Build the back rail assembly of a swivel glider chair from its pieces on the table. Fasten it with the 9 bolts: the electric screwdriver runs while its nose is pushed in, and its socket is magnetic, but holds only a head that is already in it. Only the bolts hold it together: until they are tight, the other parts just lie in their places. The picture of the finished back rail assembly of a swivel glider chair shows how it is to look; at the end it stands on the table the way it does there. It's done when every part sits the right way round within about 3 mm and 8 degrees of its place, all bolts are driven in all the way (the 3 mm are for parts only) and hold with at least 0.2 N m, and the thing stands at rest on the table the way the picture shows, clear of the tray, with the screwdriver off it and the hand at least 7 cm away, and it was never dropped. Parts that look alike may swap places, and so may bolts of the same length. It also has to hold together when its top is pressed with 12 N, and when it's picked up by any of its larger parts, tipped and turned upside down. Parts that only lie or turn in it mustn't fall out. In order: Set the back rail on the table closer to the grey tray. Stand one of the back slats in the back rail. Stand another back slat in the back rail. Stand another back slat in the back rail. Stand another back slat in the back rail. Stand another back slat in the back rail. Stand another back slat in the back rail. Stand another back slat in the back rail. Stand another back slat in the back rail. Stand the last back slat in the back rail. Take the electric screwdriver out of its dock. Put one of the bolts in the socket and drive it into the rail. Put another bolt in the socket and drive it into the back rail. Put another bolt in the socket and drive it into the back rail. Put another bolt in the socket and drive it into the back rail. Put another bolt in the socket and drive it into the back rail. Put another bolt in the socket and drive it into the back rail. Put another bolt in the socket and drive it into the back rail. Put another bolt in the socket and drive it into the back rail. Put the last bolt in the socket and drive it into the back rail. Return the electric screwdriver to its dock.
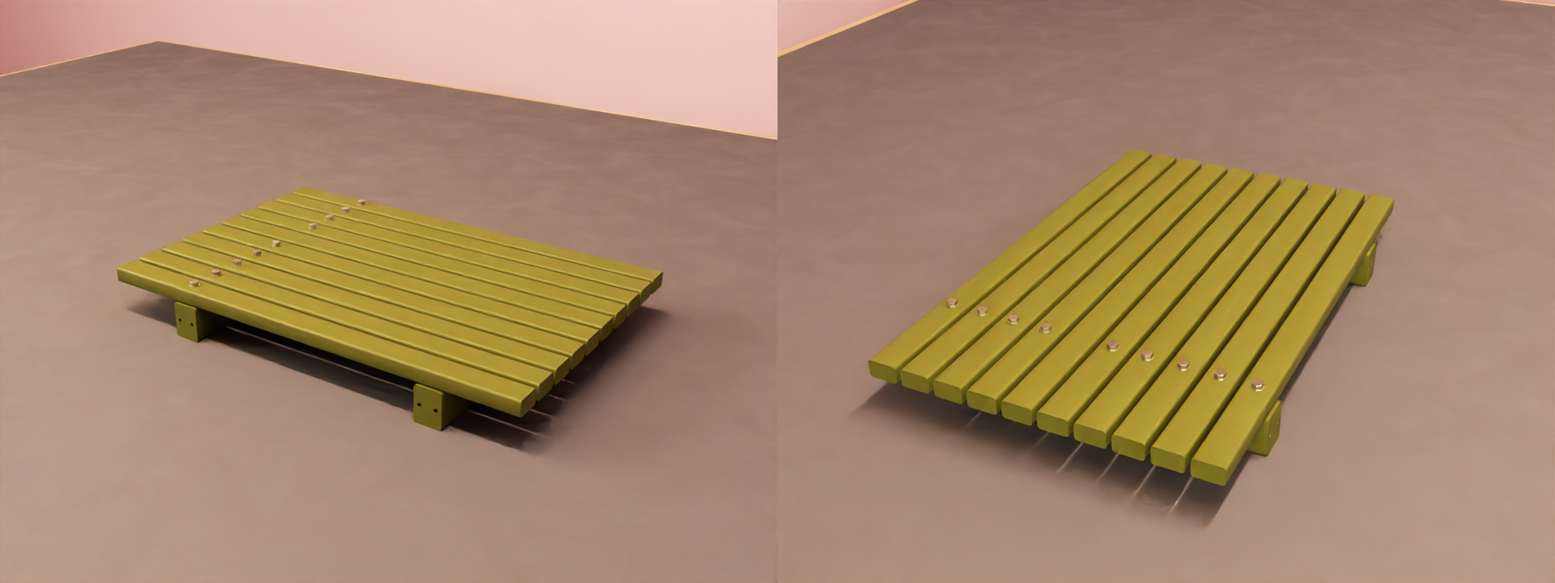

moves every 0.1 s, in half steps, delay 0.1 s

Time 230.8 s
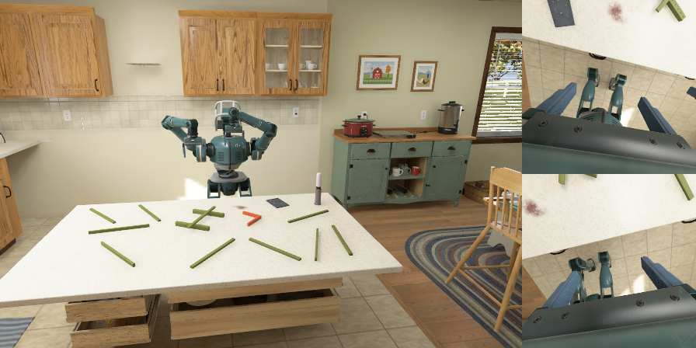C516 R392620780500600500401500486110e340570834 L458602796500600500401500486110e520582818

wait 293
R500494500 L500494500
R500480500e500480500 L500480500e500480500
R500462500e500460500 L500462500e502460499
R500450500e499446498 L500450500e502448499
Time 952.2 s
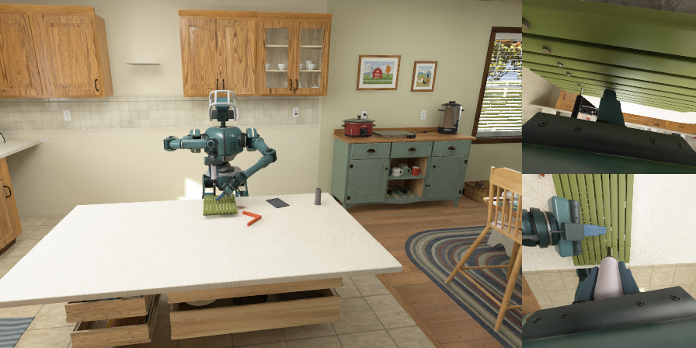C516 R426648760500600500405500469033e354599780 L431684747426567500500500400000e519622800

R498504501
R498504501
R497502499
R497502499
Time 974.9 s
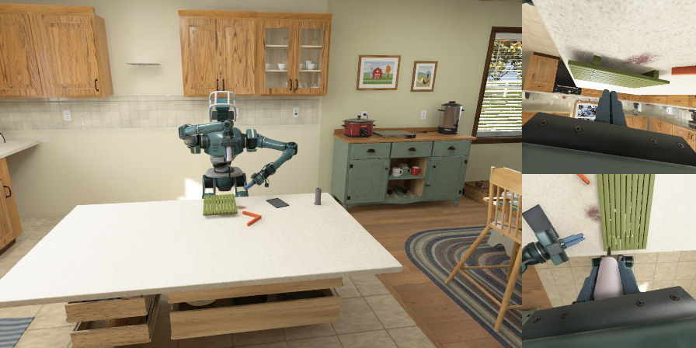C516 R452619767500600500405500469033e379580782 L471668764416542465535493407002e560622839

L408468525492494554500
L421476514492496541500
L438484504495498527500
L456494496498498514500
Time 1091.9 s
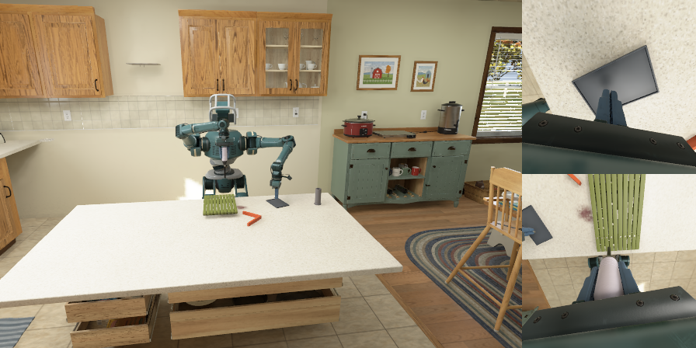C516 R448618766499600500405499469033e376578785 L530689762500600501480501402002e554606827

R528496505 L497518499
R513500500 L497510499
R504498500 L499504498
hold
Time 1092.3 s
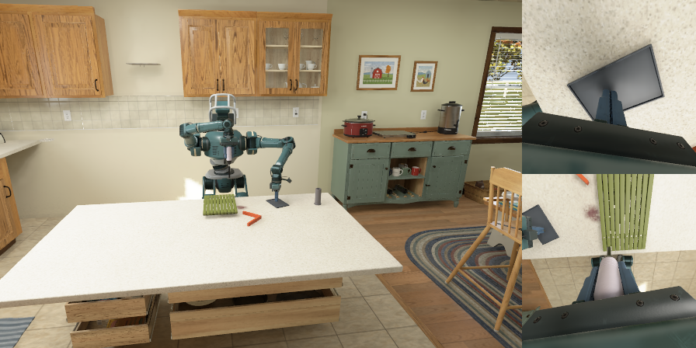C516 R452618766499600500405499469033e380577785 L529692762500600501480501402002e554606826

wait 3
L500500500
L502502499
L502504499
L500506500
L500504500
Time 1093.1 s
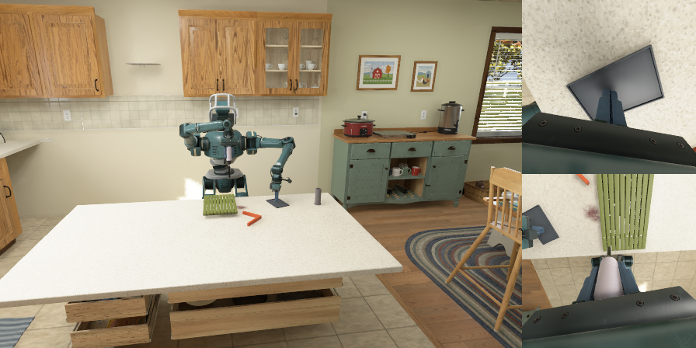C516 R451618766500600500405499469033e380577785 L530692762500600501480501402002e553607826

L501504502
L503504501
hold
L500502500
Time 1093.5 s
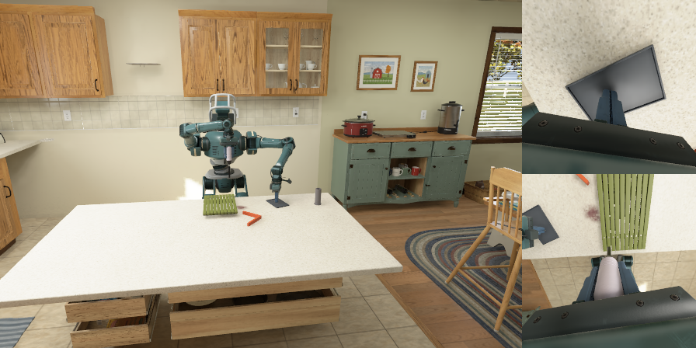C516 R451618766500600500405499469033e380577785 L530693762500600501480500402002e554607826

L500502500
L500504500
hold
L500500500
hold
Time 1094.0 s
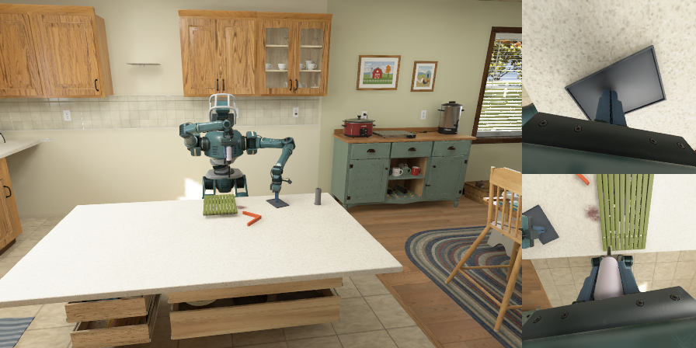C516 R451618766500600500405499469033e380577785 L530694762500600501480501402002e553607826

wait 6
L500500500500500500514
L501500502500500500509
hold
L500500500
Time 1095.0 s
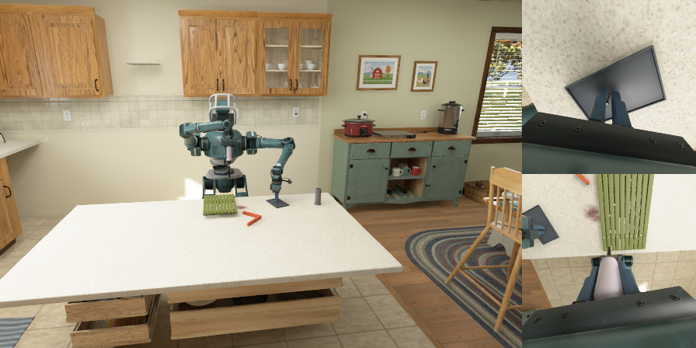C516 R451618766500600500405499469033e380577785 L530694762500600501480501402011e554607826

hold
L500492500
L502484499
L507474497
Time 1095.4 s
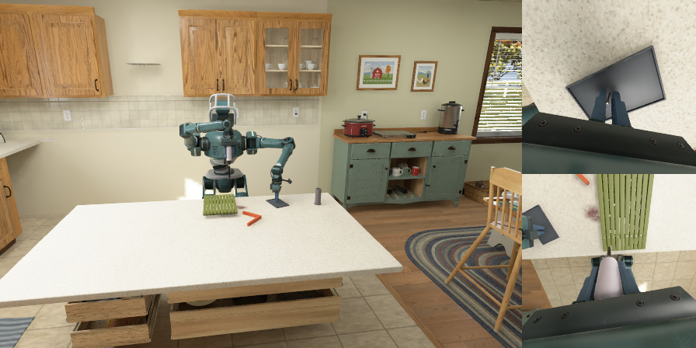C516 R451618766500600500405499469033e380577785 L530692762500600501480501402011e554607826

L514470496
L516474497
L514480498
L510488498
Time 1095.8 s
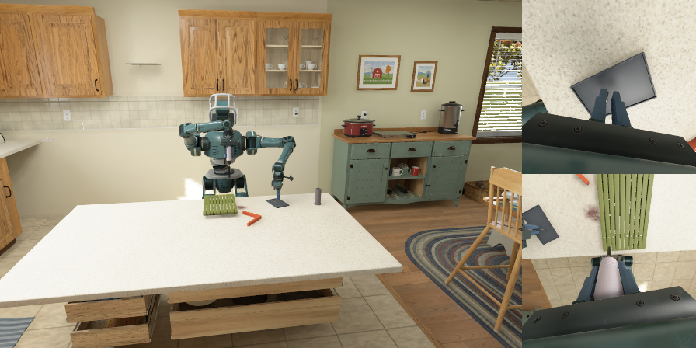C516 R451618766500600500405499469033e380577785 L533687761500600500480500402011e555605828

L504496500
hold
hold
L500500500
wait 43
L496506502500502500500
L488518503500504500500
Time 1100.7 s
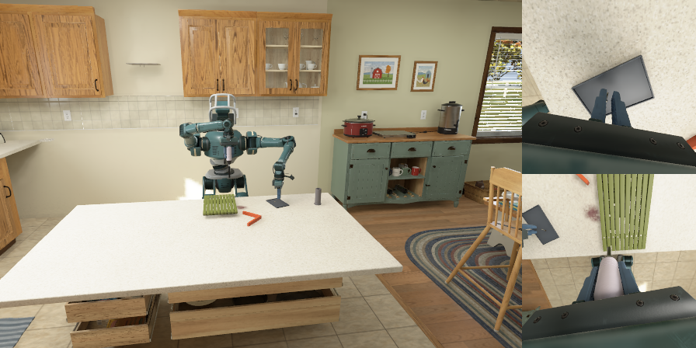C516 R451618766500600500405499469033e380577785 L533686761500600501480500402011e555605828

L484528503500504500500
L484530503500504500500
L488526503
L495518502
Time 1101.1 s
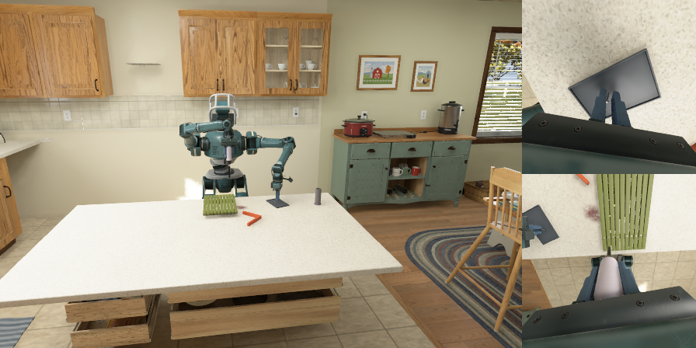C516 R451618766500600500405499469033e380577785 L530692762500600501477501403011e554607826

L498510501
hold
hold
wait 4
L500502500500500500489
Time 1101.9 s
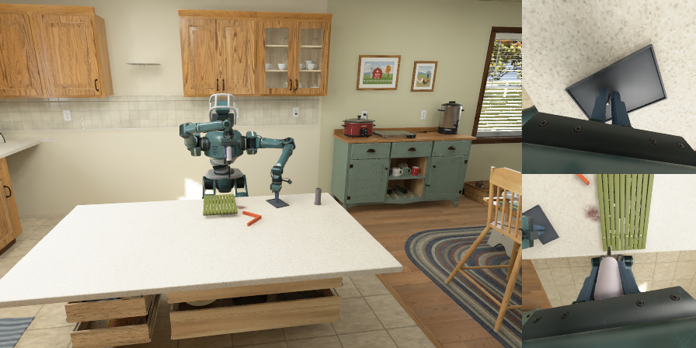C516 R451618766500600500405499469033e380577785 L530694762500600501477500403011e554608826

hold
hold
hold
hold
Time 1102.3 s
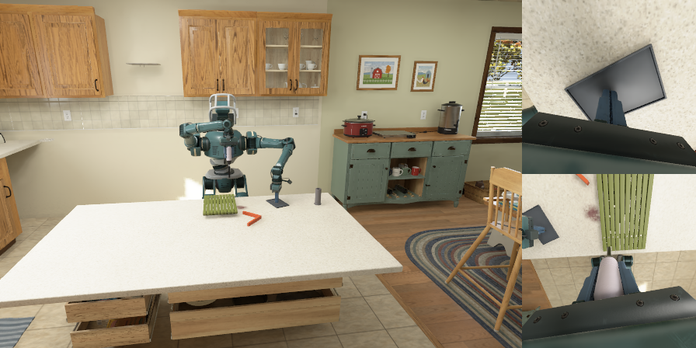C516 R451618766500600500405499469033e380577785 L530694762500600500477500403002e554608826

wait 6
L500498500
L500484500
L494468501499500503500
L472458502495494513500
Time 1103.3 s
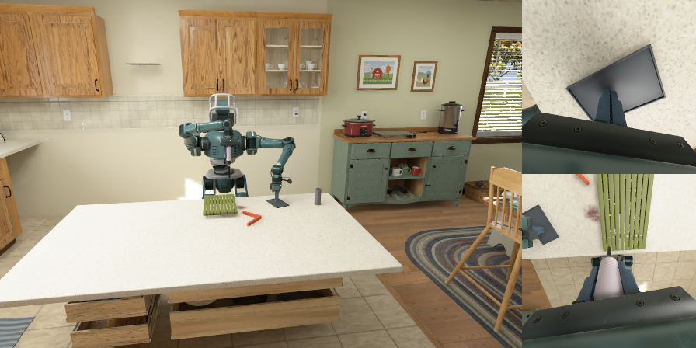C516 R451618766500600500405499469033e380577785 L529691762499600500477500403002e554607827

L445458505490488527500
L411462508485480544500e525500539
L386464510483474558500
L379466509482472567500
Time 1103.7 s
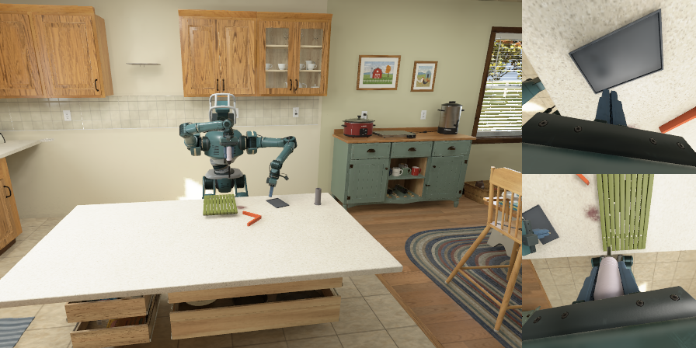C516 R452617766500600499405500469033e380576785 L512682763472595489492486401002e559607834

L380468507485474568500
L378464507488476569500
L375460511491478572500
L378458512494480573500
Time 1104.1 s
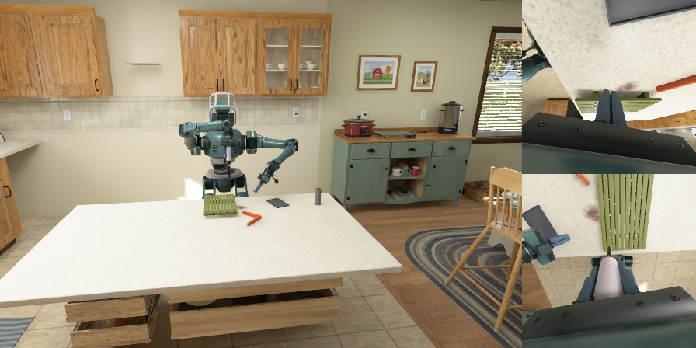C516 R451618766500600500405499469033e380576785 L487675765433569473519480404002e562615841

L382456512496482572500
L384458511498486572500e491578500
L392462510499488569500
L409470502499492555500
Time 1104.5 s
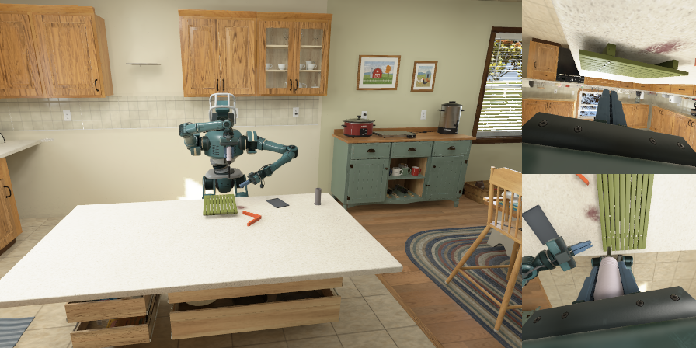C516 R451618766499600500405499469033e380577785 L462666768411528463536494407002e560631841

L430480497498494538500
L452492491498498521500
L469500490
L483500492501500502500
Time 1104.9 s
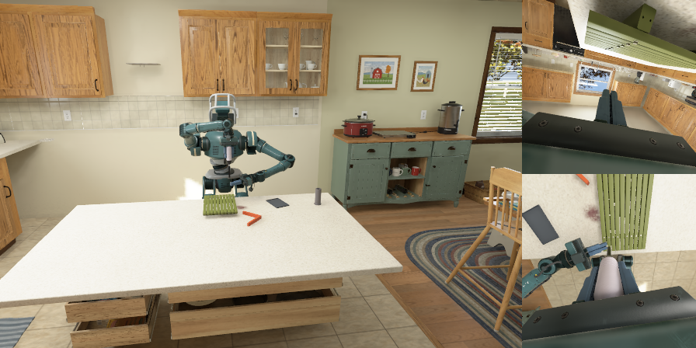C516 R452618766499600500405499469033e380577785 L451663766409512461539500408002e555643839

hold
hold
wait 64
R500500500
R500510500
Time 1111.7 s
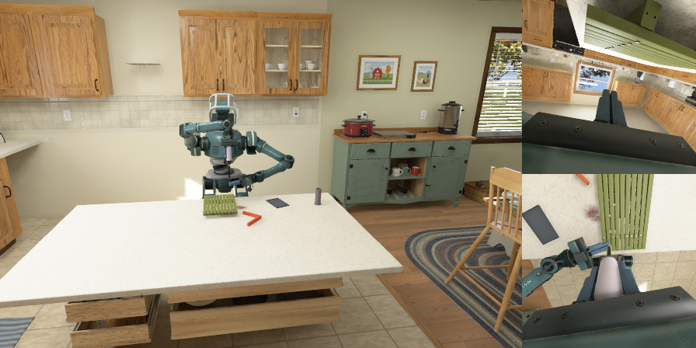C516 R452618766500600500405499469033e380577785 L451663766409512461539500408002e554643838

R497522499
R497530499
R499528498
R500522500
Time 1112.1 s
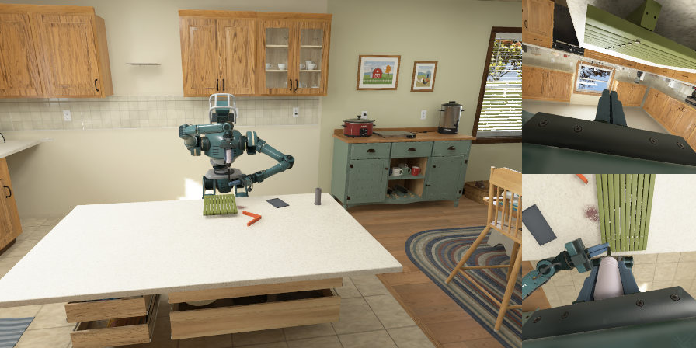C516 R451624766500600500405499469033e379580784 L451663766409512461539500408002e554643838

R501516502
R500514500
R502512499
R500512500
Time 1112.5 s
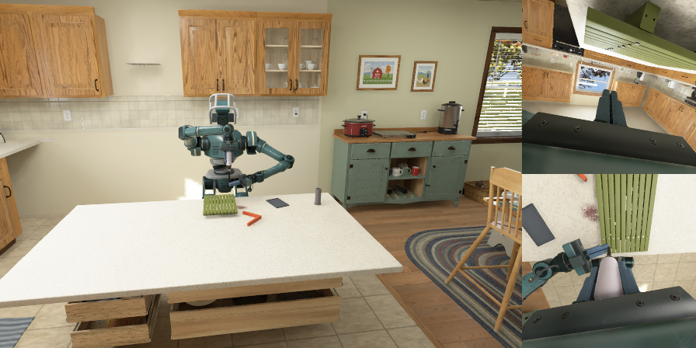C516 R451626766499600500405499469033e379581783 L451664766409512461539500408002e554643838

R501514502
hold
hold
hold
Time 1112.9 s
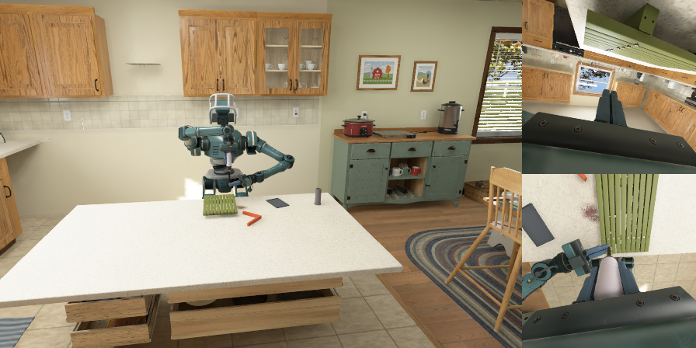C516 R451627766499600499405499469033e379581783 L451664766409513461539500408002e554643838

hold
R499500503
R499492503
R500492500
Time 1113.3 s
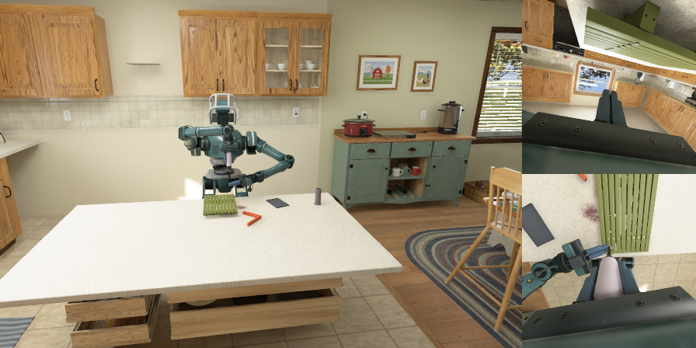C516 R451626766499600499405499469033e379581783 L451664766409512461539500408002e554643838

R499494498
hold
hold
hold
hold
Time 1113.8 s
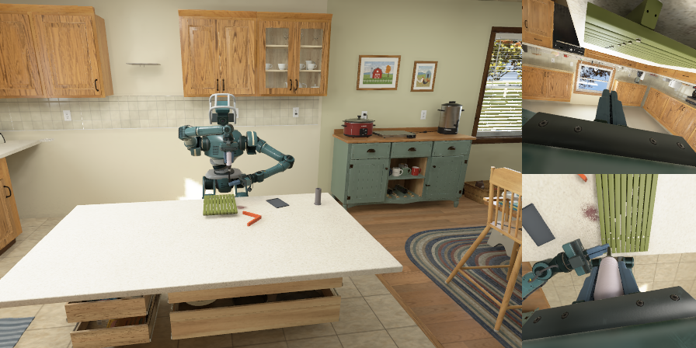C516 R451626766500600500405500469033e379581783 L451663766409512461539500408002e554643838

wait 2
L501502502500500500514
L501502502500500500511
hold
L500500500
